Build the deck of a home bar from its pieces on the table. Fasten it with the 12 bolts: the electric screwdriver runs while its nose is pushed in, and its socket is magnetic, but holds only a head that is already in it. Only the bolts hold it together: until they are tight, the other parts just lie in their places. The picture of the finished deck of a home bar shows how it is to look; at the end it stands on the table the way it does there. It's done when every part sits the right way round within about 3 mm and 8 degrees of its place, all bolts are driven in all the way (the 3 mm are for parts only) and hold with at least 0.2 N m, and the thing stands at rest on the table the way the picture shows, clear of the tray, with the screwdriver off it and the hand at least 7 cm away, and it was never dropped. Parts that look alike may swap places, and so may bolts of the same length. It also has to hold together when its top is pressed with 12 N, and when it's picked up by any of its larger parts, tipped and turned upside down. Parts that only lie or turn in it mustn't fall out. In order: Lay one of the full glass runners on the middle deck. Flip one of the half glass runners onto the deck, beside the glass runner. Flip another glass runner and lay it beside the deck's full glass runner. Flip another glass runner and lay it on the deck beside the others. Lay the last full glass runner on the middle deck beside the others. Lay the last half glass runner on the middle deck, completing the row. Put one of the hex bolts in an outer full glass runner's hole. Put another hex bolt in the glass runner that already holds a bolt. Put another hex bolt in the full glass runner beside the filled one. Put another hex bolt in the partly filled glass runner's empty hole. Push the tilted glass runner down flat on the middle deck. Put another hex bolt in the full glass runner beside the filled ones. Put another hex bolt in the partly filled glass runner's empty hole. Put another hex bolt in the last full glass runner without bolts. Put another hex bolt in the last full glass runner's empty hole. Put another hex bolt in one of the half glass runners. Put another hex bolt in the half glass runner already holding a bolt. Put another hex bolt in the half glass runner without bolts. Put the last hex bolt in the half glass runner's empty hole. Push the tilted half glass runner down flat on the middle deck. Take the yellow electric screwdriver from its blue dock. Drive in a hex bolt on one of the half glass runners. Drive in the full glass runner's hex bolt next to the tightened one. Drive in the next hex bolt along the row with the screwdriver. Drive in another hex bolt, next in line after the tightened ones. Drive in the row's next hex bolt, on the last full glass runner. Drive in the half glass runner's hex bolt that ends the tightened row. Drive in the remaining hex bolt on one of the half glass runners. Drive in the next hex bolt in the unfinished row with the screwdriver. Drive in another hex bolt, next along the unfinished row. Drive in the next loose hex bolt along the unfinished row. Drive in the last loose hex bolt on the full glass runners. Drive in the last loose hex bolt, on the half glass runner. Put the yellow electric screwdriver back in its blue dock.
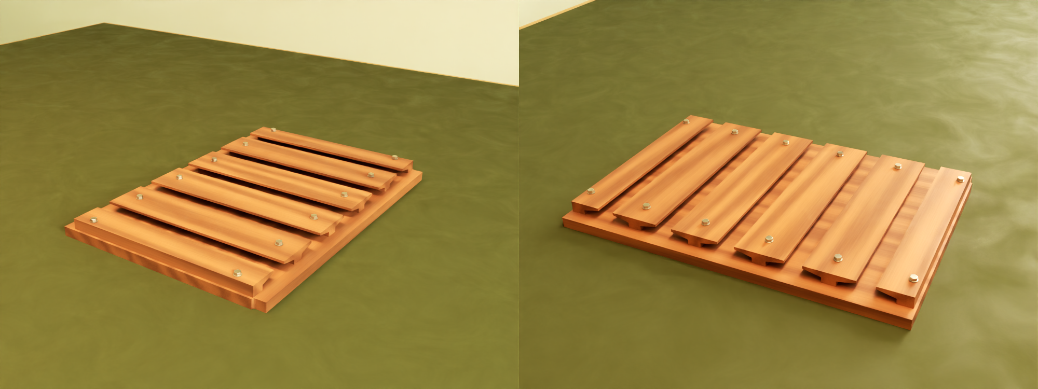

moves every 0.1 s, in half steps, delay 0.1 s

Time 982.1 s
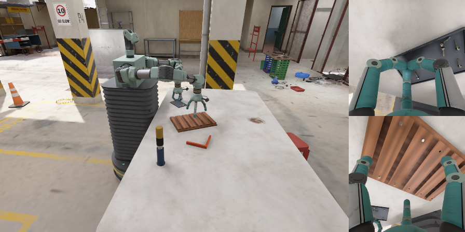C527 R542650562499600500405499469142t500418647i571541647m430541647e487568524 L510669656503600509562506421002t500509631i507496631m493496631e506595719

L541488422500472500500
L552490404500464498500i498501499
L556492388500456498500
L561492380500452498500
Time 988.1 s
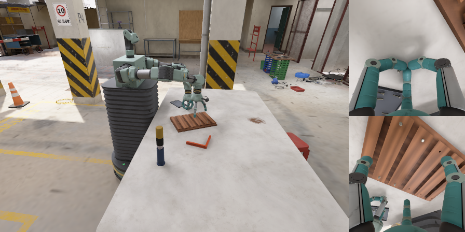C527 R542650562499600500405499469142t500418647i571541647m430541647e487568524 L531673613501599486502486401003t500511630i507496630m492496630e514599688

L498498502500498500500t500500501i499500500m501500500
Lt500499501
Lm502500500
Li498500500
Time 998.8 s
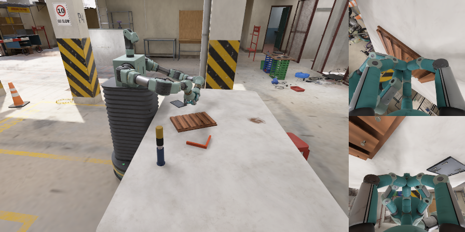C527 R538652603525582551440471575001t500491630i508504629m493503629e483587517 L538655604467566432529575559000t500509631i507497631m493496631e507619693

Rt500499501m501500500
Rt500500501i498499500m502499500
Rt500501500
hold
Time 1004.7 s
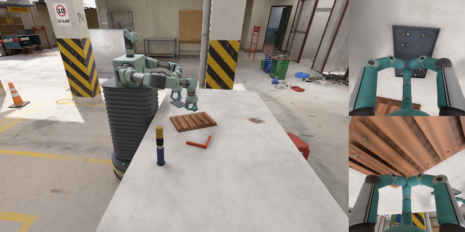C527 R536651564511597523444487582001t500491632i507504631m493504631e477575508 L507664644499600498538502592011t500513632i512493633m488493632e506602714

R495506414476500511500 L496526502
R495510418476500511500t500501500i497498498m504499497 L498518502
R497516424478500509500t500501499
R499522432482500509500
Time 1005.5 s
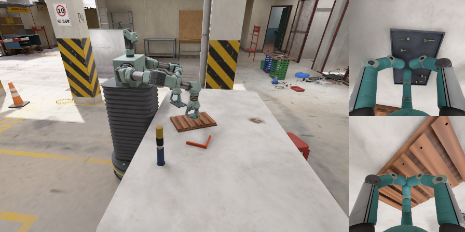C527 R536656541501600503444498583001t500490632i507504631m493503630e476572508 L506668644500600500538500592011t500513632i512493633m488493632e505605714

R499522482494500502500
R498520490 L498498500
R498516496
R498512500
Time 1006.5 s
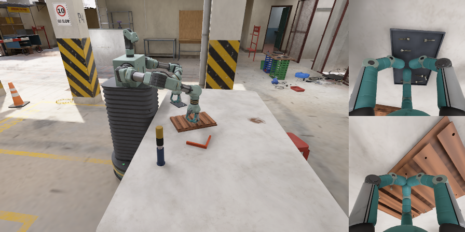C527 R536661538500600500444500583001t500490632i507504631m493503630e477575509 L506668644500600500538500592011t500513632i512493633m488493632e505605714

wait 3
R498500502
R500506502
R500512502
R500512500
hold
R498502500
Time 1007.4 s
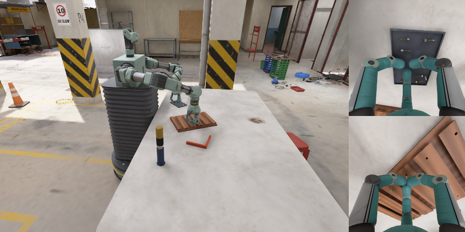C527 R536663538500600500444500583001t500490632i507504631m493503630e478576509 L506668644500600500538500592011t500513632i512493633m488493632e505605714

hold
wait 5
R498498502
R498502500
R498504500
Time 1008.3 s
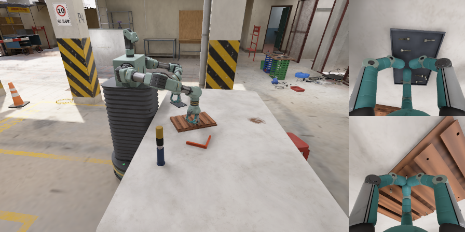C527 R536664538500600500444500583001t500490632i507504631m493503630e478576509 L506668644500600500538500592011t500513632i512493633m488493632e505605714

hold
hold
hold
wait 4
Ri499499499m502500499
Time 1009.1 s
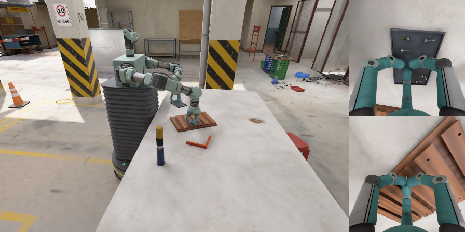C527 R536665538500600500444500583001t500490632i507504631m493503630e478577510 L506668644500600500538500592011t500513632i512493633m488493632e505605714

Rt500501500i499500500m501500500
Rt500501500m501500500
Rt500501500m500499500
Rt500498500i501500500m499500500
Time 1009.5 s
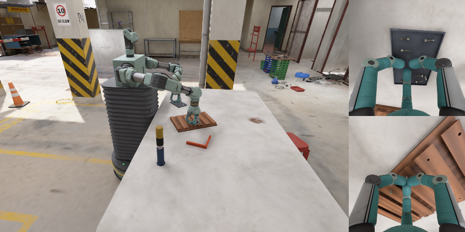C527 R536665538500600500444500583001t500490633i507504631m493504631e478577510 L506668644500600500538500592011t500513632i512493633m488493632e505605714

hold
Rm499501499
Rm499501500
Rt500496500i504503501m496503501
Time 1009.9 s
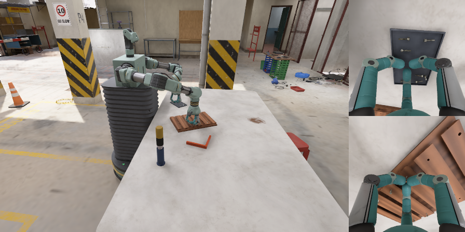C527 R536665538500600500444500583004t500488633i508504631m492504631e478577510 L506668644500600500538500592011t500513632i512493633m488493632e505605714

Rm496503502
Rm496503501
Ri502501501
hold
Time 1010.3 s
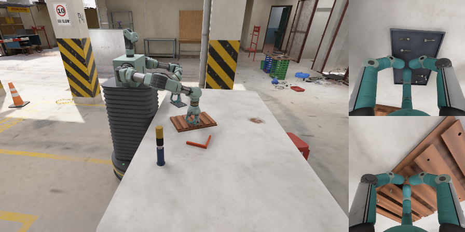C527 R536665538500600500444500583012t500485633i512507632m488507632e478577510 L506668644500600500538500592011t500513632i512493633m488493632e505605714

Rm499500501
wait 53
R498490502 L492498506500494504500
R498480502 L479498513500486508500
R496462512504500498500 L469500521497480514500
R493442526508500496500 L461502527497476516500
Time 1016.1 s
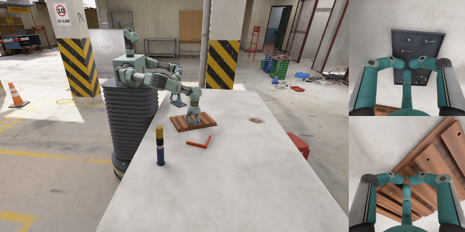C527 R536664538500600500444500583014t500485633i512507633m487507633e478576510 L505668644498600500536501593011t500513632i512493633m488493632e505606714

R490424548516500493500 L467508523497478516500
R485414565524500489500 L477514515
R483410585531500485500 L488516508
R480412599535500483500 L494514502
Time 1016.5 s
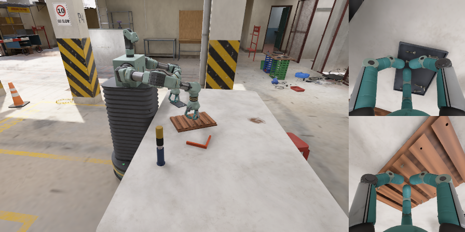C527 R535655544503600506444497583014t500485633i512507633m487507633e475572507 L500670648491600498525505597011t500513632i512493633m488493632e502609719

R480414609539500481500 L498510502
R478416613541500482500e479494481 L498506500t500499500i499500500
R476418615541500482500 L500504502t500499499i498501499m502501499
R474416613541500482500 L500502500500496500500t500497498i495503497m504502497
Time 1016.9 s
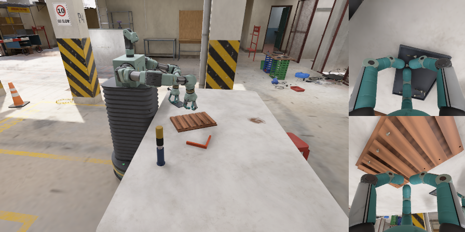C527 R533642559512596524444486581014t500485633i512507633m487507633e471570503 L500672648490599498524505597011t500513633i512493633m488493632e501610719

R474420607539500481500 Lt500496498i495503497m505503497
R478428597535500483500 L498498500500500500500
R483440579529500487500 Li497502498m503502499
R490454560522500491500 L498498500500500498500t500498499
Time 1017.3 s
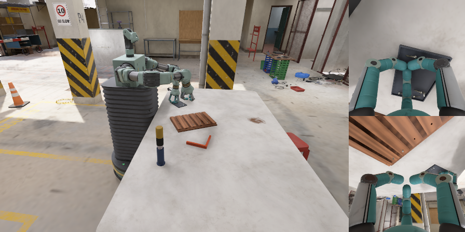C527 R530630577521588543442476578014t500485633i512507633m487507633e469570501 L500672648490599497523505597003t500510631i508496630m492496630e501611719

R492468540 Li498501499m503501499
R495480522508500496500 L498498500500500500500
L498496500500502500500
L498490500m503502498
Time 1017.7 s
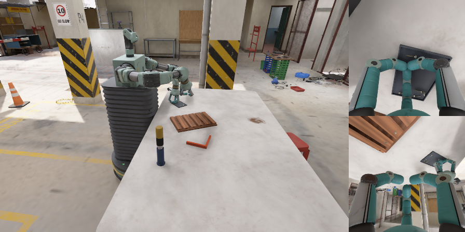C527 R529624584525583551441471575014t500485633i512507633m487507633e469570501 L500672648490599498523505597002t500509631i507496630m492496630e501610719

L498484500
L498478500t500498499
L498480500
hold
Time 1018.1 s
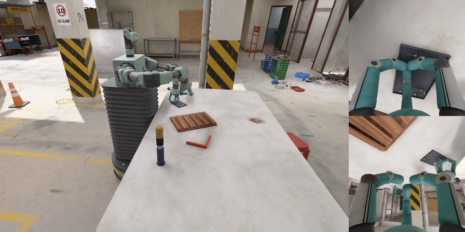C527 R529624585525582551441471575014t500485633i512507633m487507633e469571501 L500671648490599498524505597002t500510631i507496630m493496631e502609719

hold
hold
L498496502
hold
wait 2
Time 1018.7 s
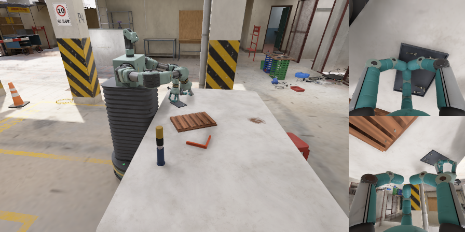C527 R529624585525582551441471575014t500485633i512507633m487507633e469571501 L500669648490599498524505597002t500509631i507496630m493496631e502609719

L498498500
hold
hold
Lm503503497
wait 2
Li498501500m504502497
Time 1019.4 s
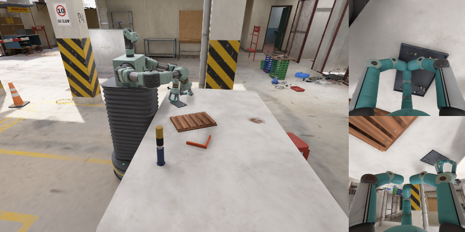C527 R529624585525582551441471575014t500485633i512507633m487507633e469571501 L500669648490599498524505597002t500509631i507496630m492496631e502609719

hold
hold
Lt500497499i498502499
hold
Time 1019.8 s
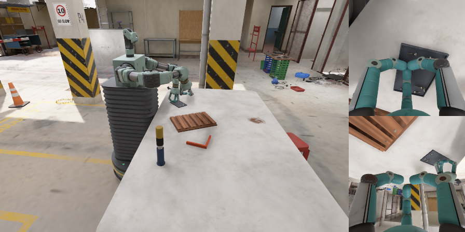C527 R529624585525582551441471575014t500485633i512507633m487507633e469571501 L500669648490599498524505597002t500510631i507496631m493496631e502609719

hold
Li497502498m504503497
hold
hold
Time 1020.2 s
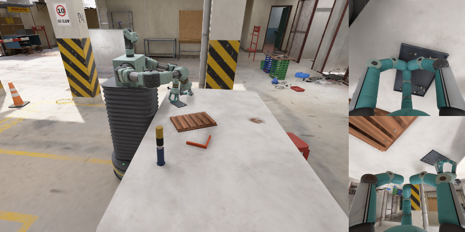C527 R529624585525582551441471575014t500485633i512507633m487507633e469571501 L500669648490599498524505597002t500509631i507496631m493496631e502609719

hold
hold
hold
hold
hold
hold
Lt500498499
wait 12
L504494504
L514490509500498500500
L533486519500494500500
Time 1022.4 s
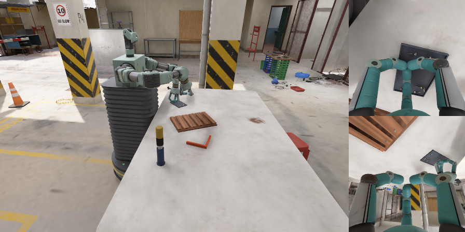C527 R529624585525582551441471575014t500485633i512507633m487507633e469571501 L500669648490599498524505597002t500509632i507496631m493496631e502609719

L553484530500488500500
R498498502 L576486541500482500500
L596486552500474500500
L606492556500470500500
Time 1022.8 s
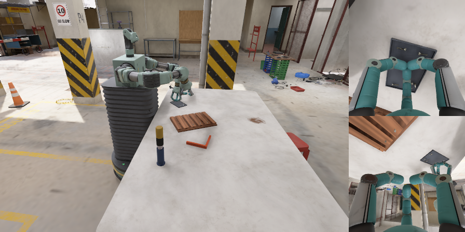C527 R529624585525582551441471575014t500485633i512507633m487507633e469571501 L507667651490599497519505598002t500509632i507496631m493496631e501606722

L606498558500470498500
L592508550500474498500
L573516541500480498500
L549522528500486500500
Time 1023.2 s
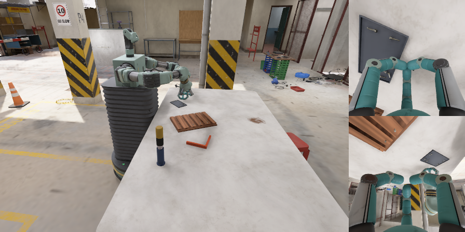C527 R529624585525582551441471575014t500485633i512507633m487507633e469571501 L523667659490599496504505600002t500509632i507496631m493496631e499604726

L527524519
L512522510
L502516504m503502497
L498510502t500499500i499501499m502501499
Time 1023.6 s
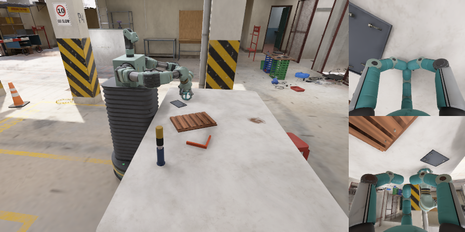C527 R529624585525582551441471575014t500485633i512507633m487507633e469571501 L529671663490599495498505600002t500509632i507496631m493496631e499605726

Lt500501500i501500500m499500500
Lt500502500i502499500m498499500
hold
hold
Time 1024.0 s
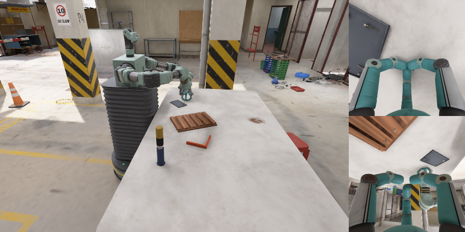C527 R529624585525582551441471575014t500485633i512507633m487507633e469571501 L529672663490599495498505600003t500510632i508496631m492496631e499606726

Lt500502501i502498501m498499501
L498496500t500503501i503498501m497498502
L498494500
L498492500
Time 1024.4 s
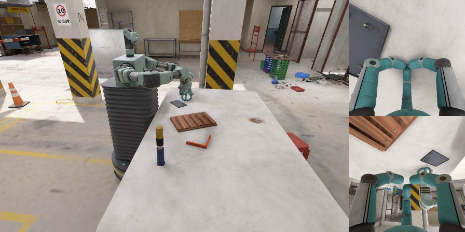C527 R529624585525582551441471575014t500485633i512507633m487507633e469571501 L529672663491599495498505600008t500513632i510494632m490494632e499606726

L498490500500502498500
L500488498502520496500
L502488492504546492500
L503488486509576486500
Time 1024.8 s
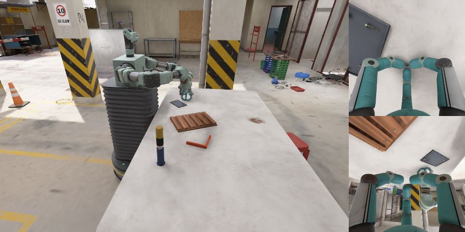C527 R529624585525582551441471575014t500485633i512507633m487507633e469571501 L529671663491599495500505600012t500514633i512493632m488493633e499605726

L503490480513600482500
L503492476515614481500
L505492474515620481500
L503494478513610482500
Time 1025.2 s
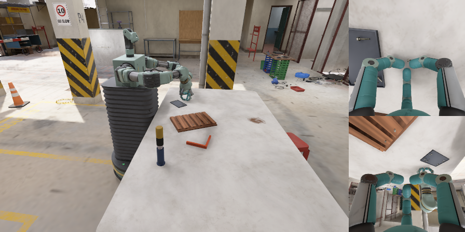C527 R529624585525582551441471575014t500485633i512507633m487507633e469571501 L530670661499600503543498590012t500514633i512493632m488493633e502601723

L503494482511590484500
L500496490506562490500
L498496494
hold
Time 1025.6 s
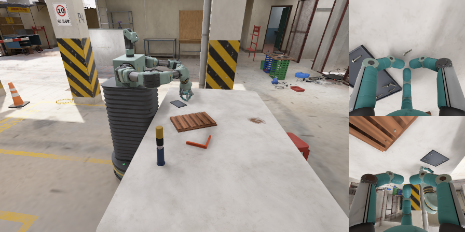C527 R529624585525582551441471575014t500485633i512507633m487507633e469571501 L531670658510599507583487554012t500514633i512493632m488493633e505596720

hold
hold
L498498500500500498500
hold
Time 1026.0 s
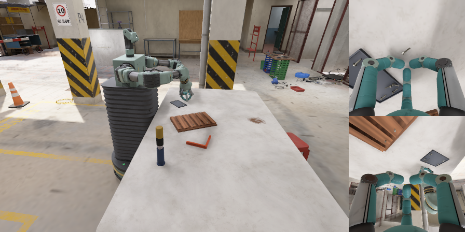C527 R529624585525582551441471575014t500485633i512507633m487507633e469571501 L531670658511599507585487551012t500514633i512493632m488493633e505596720

hold
hold
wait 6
L500496506500498500500
L505498520500494500500
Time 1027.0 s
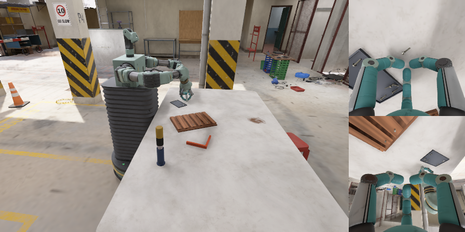C527 R529624585525582551441471575014t500485633i512507633m487507633e469571501 L531670658512599507585486551012t500514633i512493632m488493633e505596720

L509498538500488500500
L512500550500482500500
L510504552500482500500
L507510538500486500500
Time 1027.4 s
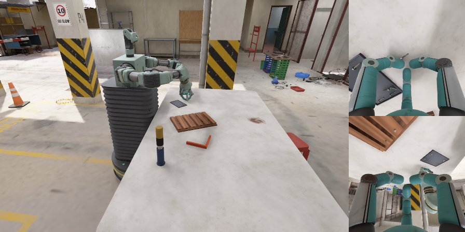C527 R529624585525582551441471575014t500485633i512507633m487507633e469571501 L532670662511599507582486555012t500514633i512493632m488493633e503596722

L503516522
L502516508
L500512502
L498508500
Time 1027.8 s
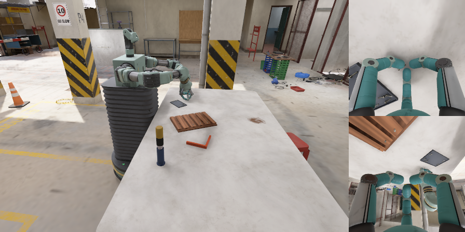C527 R529624585525582551441471575014t500485633i512507633m487507633e469571501 L534672667511599508579487560012t500514633i512493632m488493633e502597725

L498504500
hold
Lt500499499
L498502502500498500500t500497498i497501498m503501498
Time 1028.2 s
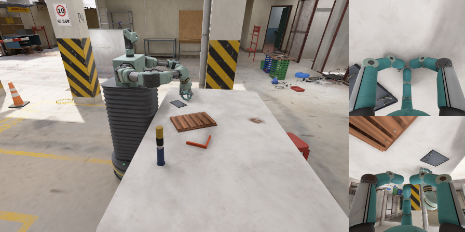C527 R529624585525582551441471575014t500485633i512507633m487507633e469571501 L534673666511599508579486560011t500514633i512494632m489494632e501598725

Lt500496497i495502497m505503497
L498502500t500495497i494503496m506503496
L496500500500500500500t500498499i497502499m503502499
L496498500500500500500t500498500i498502499m502501499
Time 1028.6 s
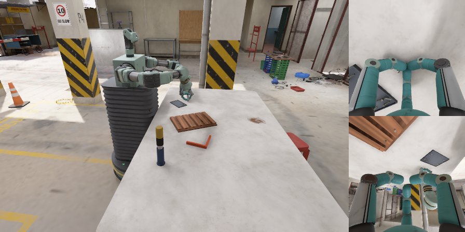C527 R529624585525582551441471575014t500485633i512507633m487507633e469571501 L534673667511599508578487561002t500509630i508496629m493496629e501598725

L496498500500498500500t500500501i500500501m500500501
Li499500501m501500501
Lt500499500m501500500
Lt500499500m502500500
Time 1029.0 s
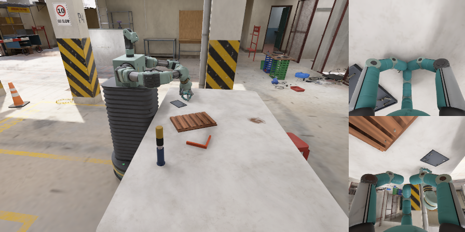C527 R529624585525582551441471575014t500485633i512507633m487507633e469571501 L534673667511599508578487561001t500509630i508496630m493497630e501598725

Li498500500
Lt500499500
hold
Lt500498500
Li498501499m502501499
hold
Lm503501499
Li497501499
hold
Lt500498499
Li497501499
hold
L498498500
L498494500
L500484500
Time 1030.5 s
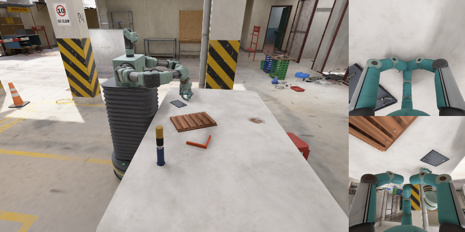C527 R529624585525582551441471575014t500485633i512507633m487507633e469571501 L533673667510599508578487561000t500508631i507496631m493497631e501598725

L500470498
L500454488496498502500
L501444476492496508500
L504442454483490513500
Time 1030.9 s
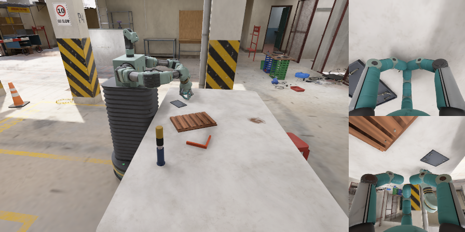C527 R529624585525582551441471575014t500485633i512507633m487507633e469571501 L534669666510599507578487562000t500508631i507496631m493496631e502596725

L509444432475486521500
L510454404465482529500
L508466386457478534500
L509474372453476538500
